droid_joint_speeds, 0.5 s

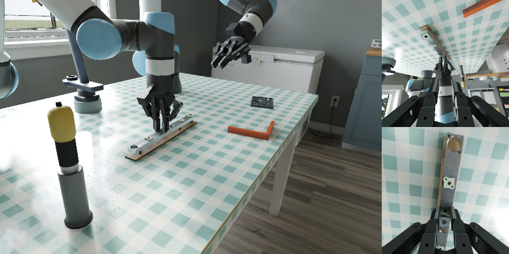R joints 32 15 120 135 90 113, 401 -47 56, 0 0 -100, -99 -15 0, 18. L joints -8 1 116 90 44 -128, 472 168 220, -20 -76 -62, 95 -30 6, 25. Camera 843 -585 342, -49 78 -39, 84 54 3

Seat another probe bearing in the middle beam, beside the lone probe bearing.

[0.00, 0.00, 0.00, -0.01, 0.00, 0.00, 0.61, 0.00, 0.00, 0.00, 0.00, 0.00, 0.00, 0.71]
